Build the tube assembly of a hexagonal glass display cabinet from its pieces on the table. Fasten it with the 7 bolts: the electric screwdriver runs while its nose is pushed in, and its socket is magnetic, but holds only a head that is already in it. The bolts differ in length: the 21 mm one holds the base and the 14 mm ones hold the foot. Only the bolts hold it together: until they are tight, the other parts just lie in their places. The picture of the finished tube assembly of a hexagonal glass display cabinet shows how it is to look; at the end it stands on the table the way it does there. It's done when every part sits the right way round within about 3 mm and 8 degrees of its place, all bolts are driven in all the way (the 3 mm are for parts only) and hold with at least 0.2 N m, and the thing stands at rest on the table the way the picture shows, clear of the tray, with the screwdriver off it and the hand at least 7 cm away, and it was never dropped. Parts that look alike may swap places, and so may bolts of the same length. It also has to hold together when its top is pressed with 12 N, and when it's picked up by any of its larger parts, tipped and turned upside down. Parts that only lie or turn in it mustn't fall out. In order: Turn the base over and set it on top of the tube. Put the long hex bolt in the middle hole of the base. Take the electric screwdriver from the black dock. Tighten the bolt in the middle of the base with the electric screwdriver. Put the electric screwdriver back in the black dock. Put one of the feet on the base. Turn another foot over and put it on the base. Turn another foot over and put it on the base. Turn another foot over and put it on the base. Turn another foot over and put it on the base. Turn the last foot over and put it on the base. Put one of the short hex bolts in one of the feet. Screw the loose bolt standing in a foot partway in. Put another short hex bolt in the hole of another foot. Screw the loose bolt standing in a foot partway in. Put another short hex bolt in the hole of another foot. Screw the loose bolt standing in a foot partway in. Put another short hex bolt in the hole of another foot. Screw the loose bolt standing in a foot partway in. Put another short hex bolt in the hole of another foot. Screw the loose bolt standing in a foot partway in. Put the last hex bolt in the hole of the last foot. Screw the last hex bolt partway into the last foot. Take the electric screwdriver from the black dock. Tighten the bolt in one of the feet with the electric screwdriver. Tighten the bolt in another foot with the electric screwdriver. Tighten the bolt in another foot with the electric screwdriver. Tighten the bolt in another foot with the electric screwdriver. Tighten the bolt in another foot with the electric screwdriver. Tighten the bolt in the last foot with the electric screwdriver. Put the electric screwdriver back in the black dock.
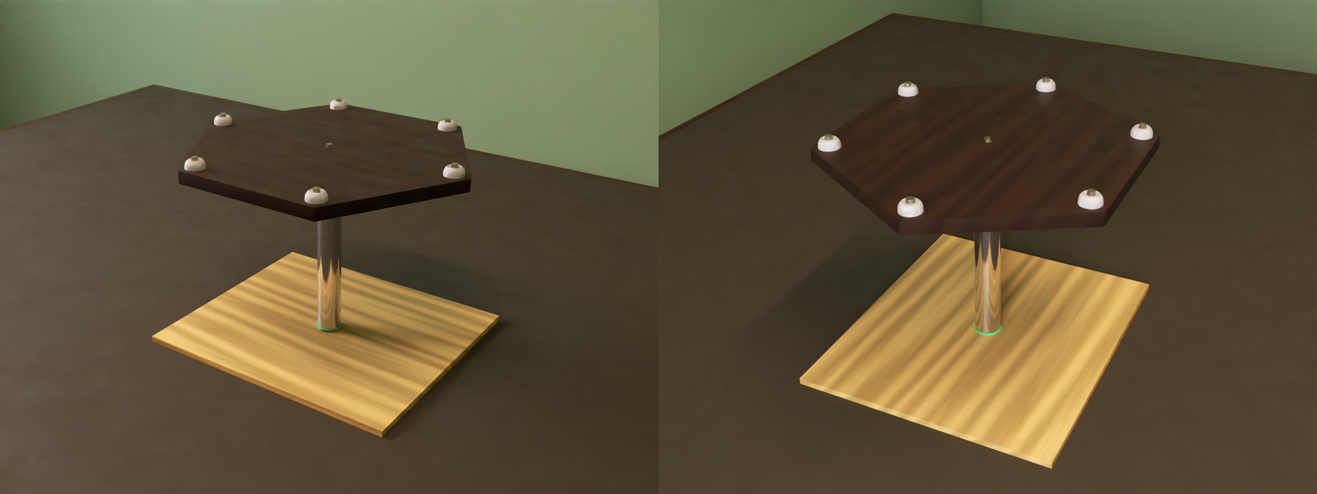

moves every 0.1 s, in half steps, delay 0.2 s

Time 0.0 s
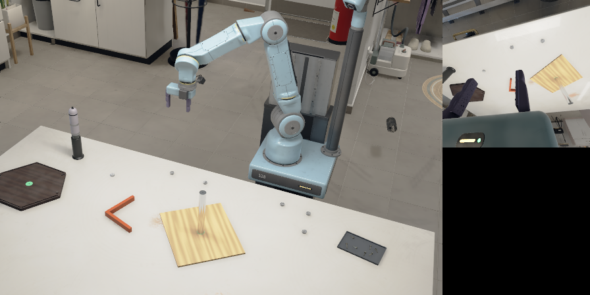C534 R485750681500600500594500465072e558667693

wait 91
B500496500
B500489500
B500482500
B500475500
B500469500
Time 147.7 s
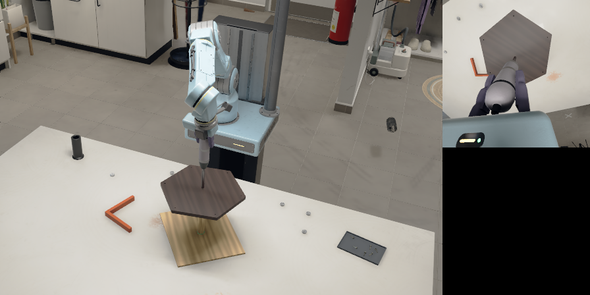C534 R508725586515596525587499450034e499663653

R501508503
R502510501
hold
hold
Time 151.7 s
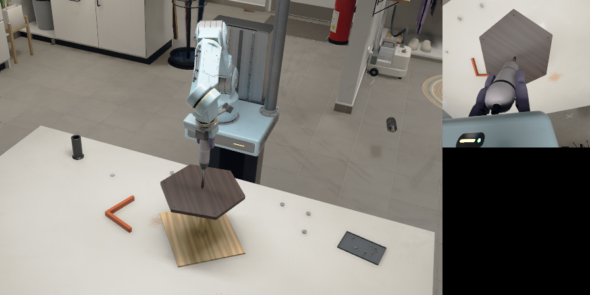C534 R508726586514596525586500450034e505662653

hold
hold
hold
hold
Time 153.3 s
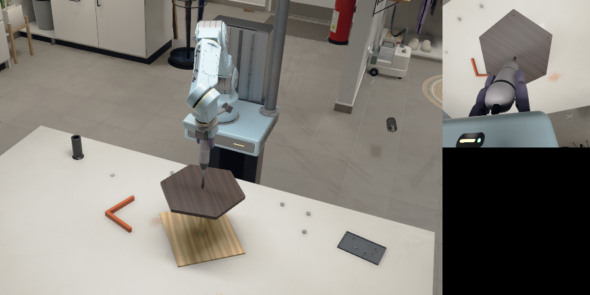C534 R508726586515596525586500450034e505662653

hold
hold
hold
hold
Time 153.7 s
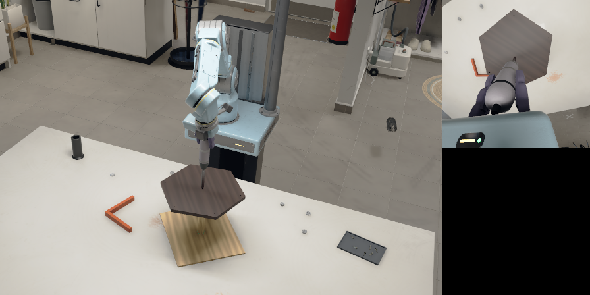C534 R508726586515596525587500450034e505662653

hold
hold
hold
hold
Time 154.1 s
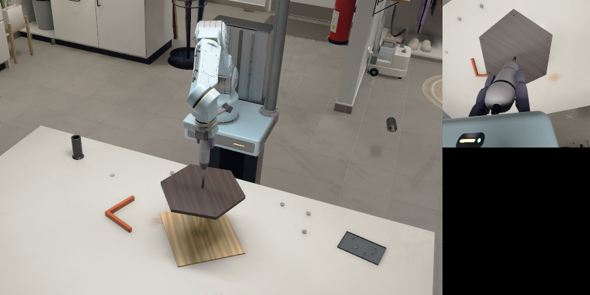C534 R508726586515596525586500450034e505662653

hold
R502508496
R505508496
R505508496498500499500
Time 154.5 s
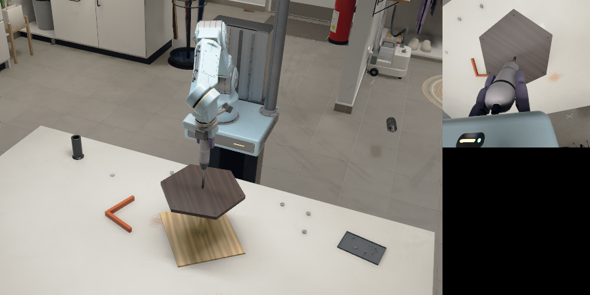C534 R509726586515596525586500450034e505662653

R502506496
hold
R499508497
hold
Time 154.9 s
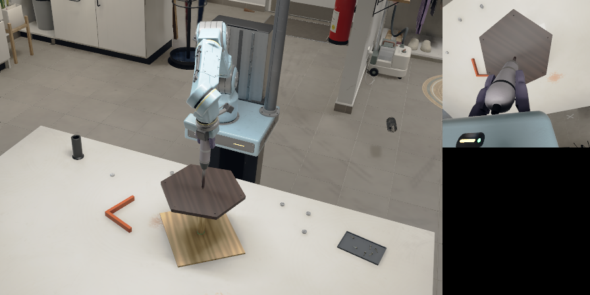C534 R509726586514596526586501450034e505663653

hold
hold
hold
hold
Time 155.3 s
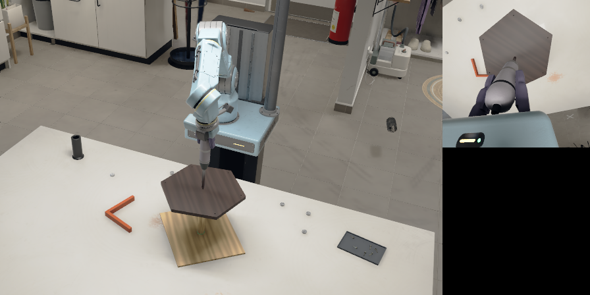C534 R509726586514596526586501450034e505663653

hold
hold
hold
hold
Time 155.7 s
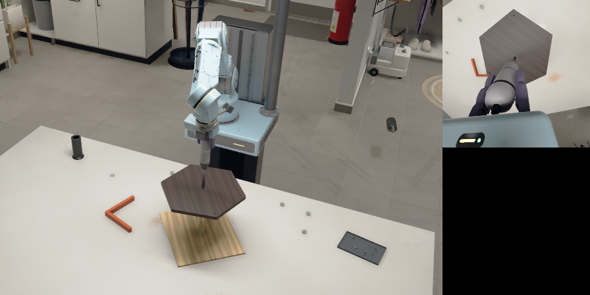C534 R509726586515596526586500450034e505663653

hold
hold
hold
hold
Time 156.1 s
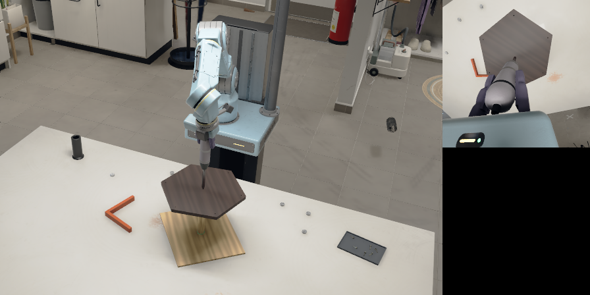C534 R509726586515596526586500450034e505663653

hold
hold
hold
hold
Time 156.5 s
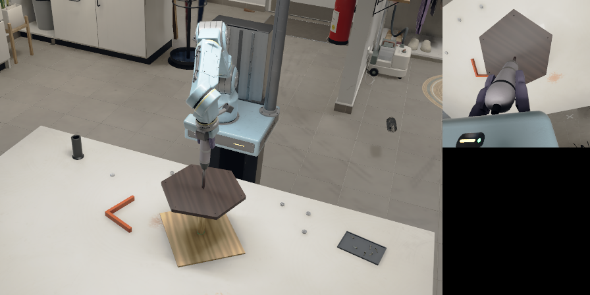C534 R509726586515596526586500450034e505663653

Re513500500
hold
R502508496
hold
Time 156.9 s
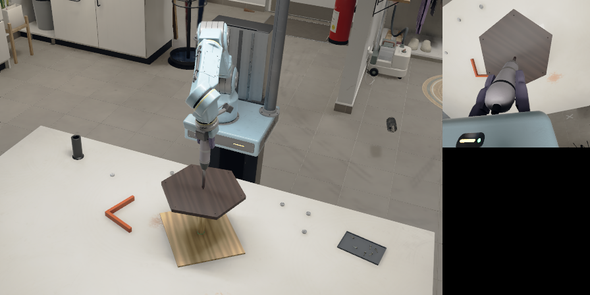C534 R509726586515596526586500450034e506663653

hold
hold
hold
hold
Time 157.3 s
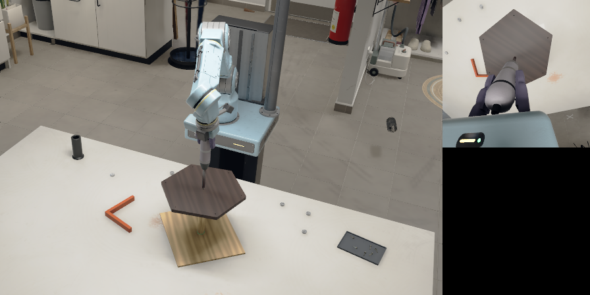C534 R509726586515595526586500450034e507663652

hold
hold
hold
hold
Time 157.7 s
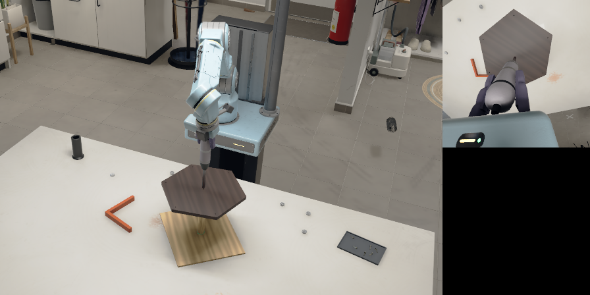C534 R509726586515596526586500450034e507663652

hold
hold
hold
hold
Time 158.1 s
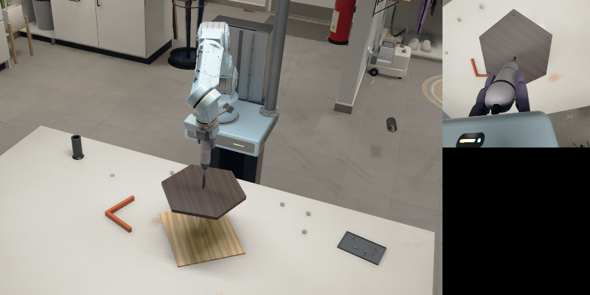C534 R509726586515596526586500450034e507663653

hold
hold
hold
hold
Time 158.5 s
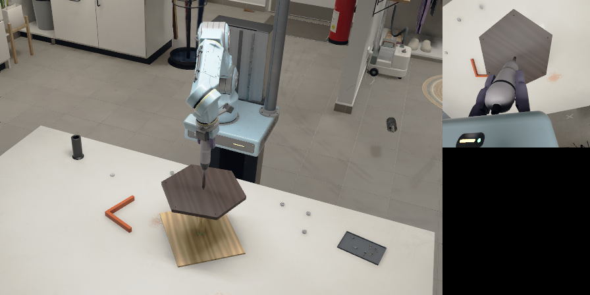C534 R509726586515596526586500450034e507663653

hold
hold
hold
hold
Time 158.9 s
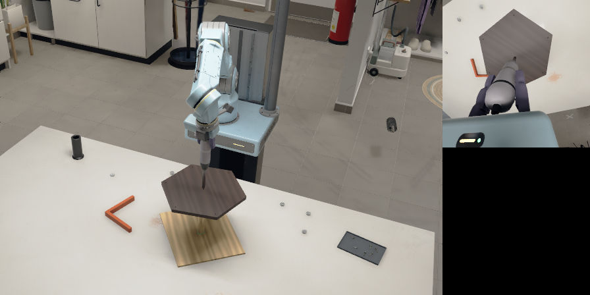C534 R509726586515596526586500450034e507663653

hold
hold
hold
hold
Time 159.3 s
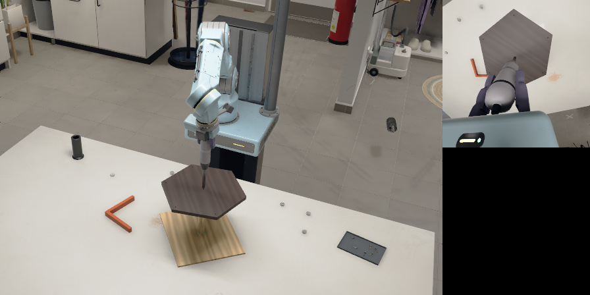C534 R509726586515596526586500450034e507663653

hold
R499508497
R498508495
hold
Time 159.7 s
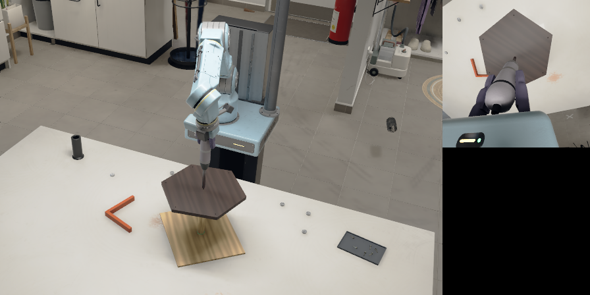C534 R509726586515596526586500450034e507663653

hold
R497508496
hold
hold
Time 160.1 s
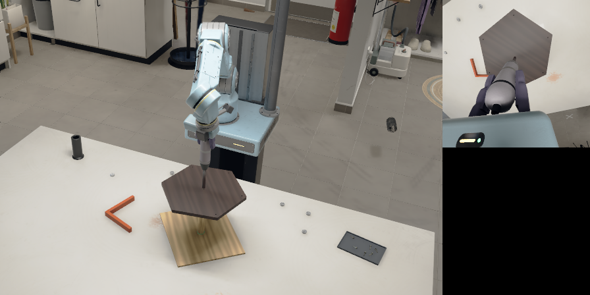C534 R509726585515596525586500450034e507663652

hold
hold
hold
R498508495
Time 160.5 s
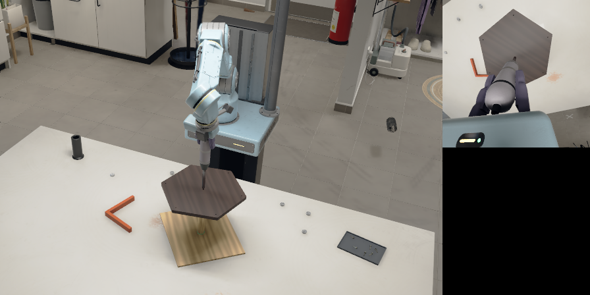C534 R509726585515596526586500450034e507663652

R500508496
hold
R500508500
hold
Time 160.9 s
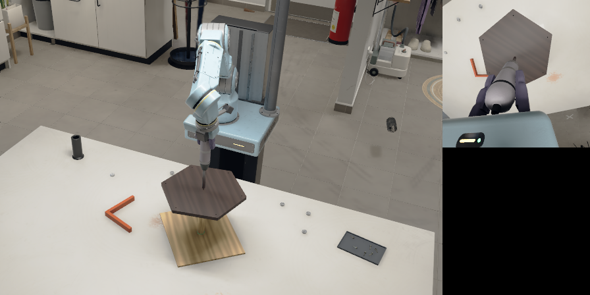C534 R509726585515595526586500450034e507664652

R500508500
hold
R500508500
R497508501
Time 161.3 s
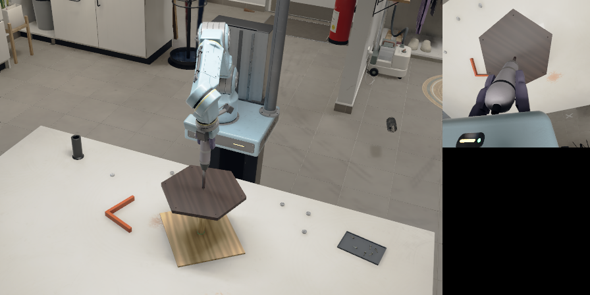C534 R509726585515596525586500450034e507663652

hold
hold
R496508498
R497508496
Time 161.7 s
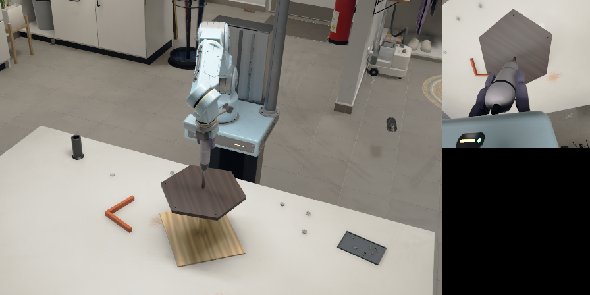C534 R509726585515596525586500450034e507663653

hold
R500508496
R502508496
hold
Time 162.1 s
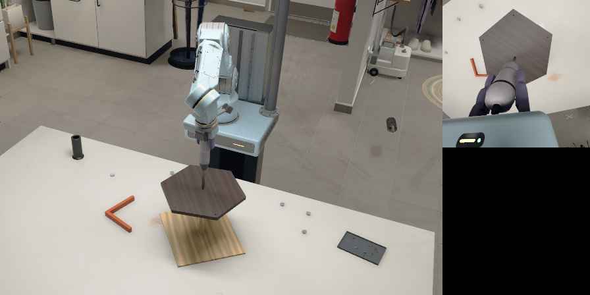C534 R509726585515595526586500450034e507663652

hold
hold
hold
hold
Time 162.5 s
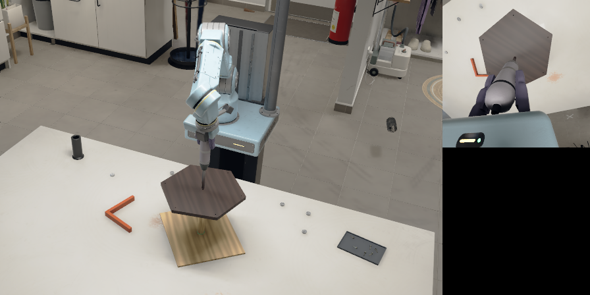C534 R509726585515596526586500450034e507663652

hold
R499508497
hold
hold
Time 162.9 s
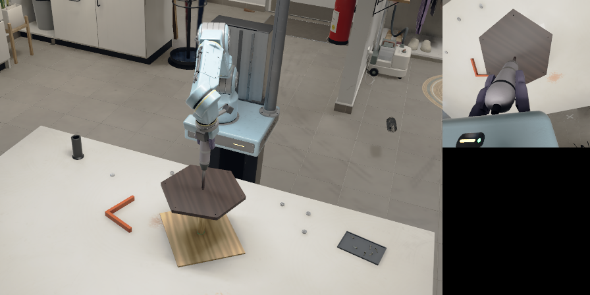C534 R509726585515596526586500450034e507663652

hold
hold
Re511496501
hold
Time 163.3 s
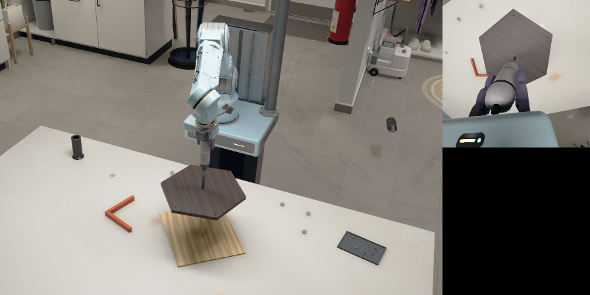C534 R509726585515596526586500450034e507663652

hold
R501508498
hold
hold
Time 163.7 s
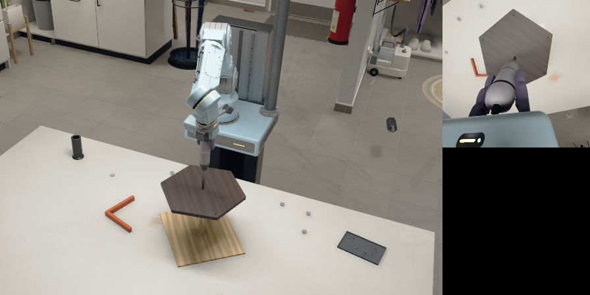C534 R509726585515596526586500450034e508663652

hold
R499508497
hold
hold
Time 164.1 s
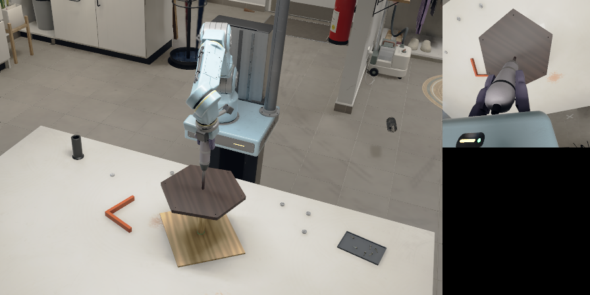C534 R509726585514596526586501450034e509663652

hold
hold
R499508497
hold
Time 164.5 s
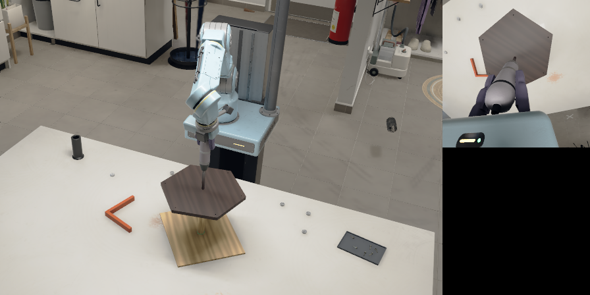C534 R509726585515596526586500450034e508663652

hold
hold
R501508498
hold
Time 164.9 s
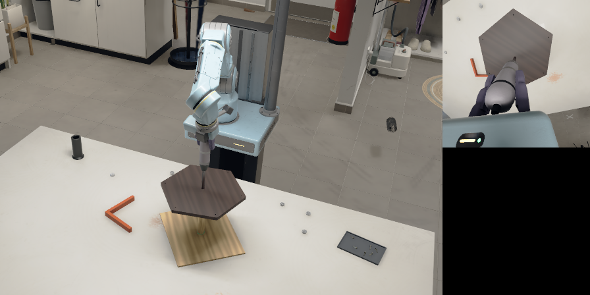C534 R509727585515596526586500450034e508663652

hold
R499508497
hold
hold
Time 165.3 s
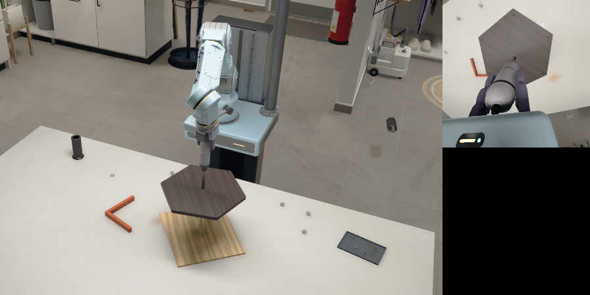C534 R509727585514596526586500450034e509663652

hold
hold
R499508497
hold
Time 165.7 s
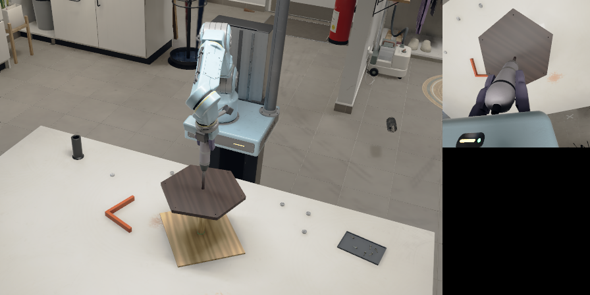C534 R509727585515596526586500450034e508663652

hold
R501508498
hold
R499508497
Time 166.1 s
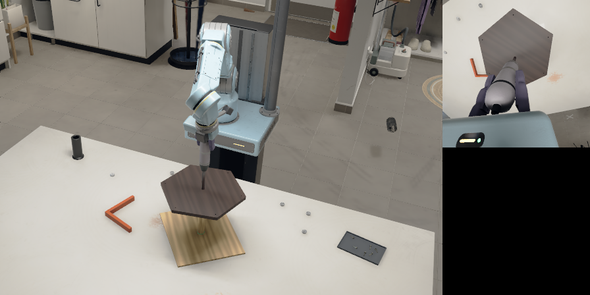C534 R509727585515596526586500450034e508663652

R499508497
hold
hold
hold
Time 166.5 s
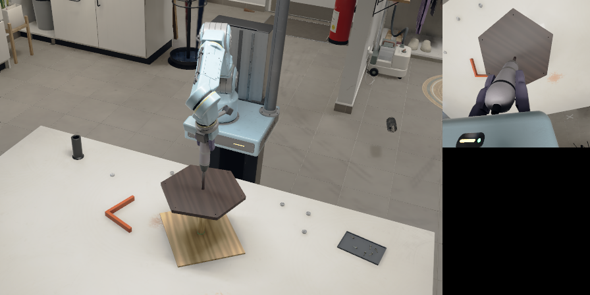C534 R509727585515596526586500450034e508663652

hold
R499508497
hold
hold
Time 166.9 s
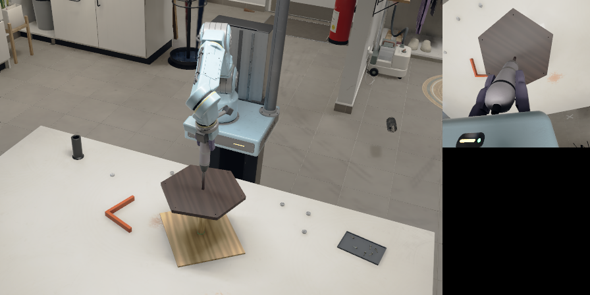C534 R509727585515596526586500450034e508663652

hold
R501508498
hold
hold
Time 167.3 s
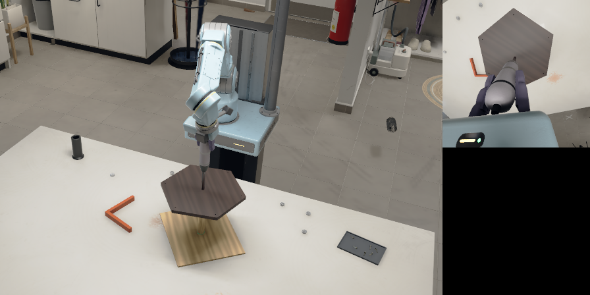C534 R509727585514596526587500451034e508663652

hold
hold
hold
hold
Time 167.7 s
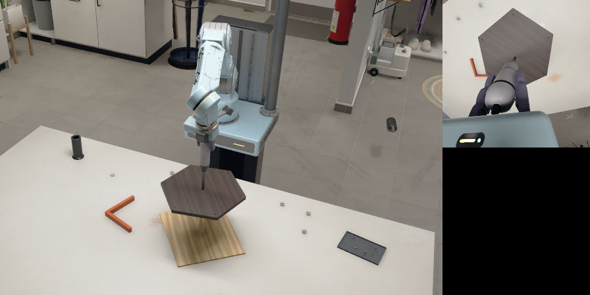C534 R509727585514596526586500450034e508663652

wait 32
R499506502
R499504506496500500500
R501502512493500501500
R501502514490500501500
R502504517490500501500
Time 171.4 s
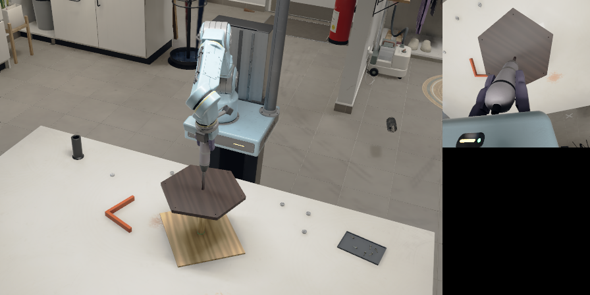C534 R509727586514596524586500450034e508662653

R502504517487500502500
R501504519487500502500
R501504519487500502500
R501504519488500501500
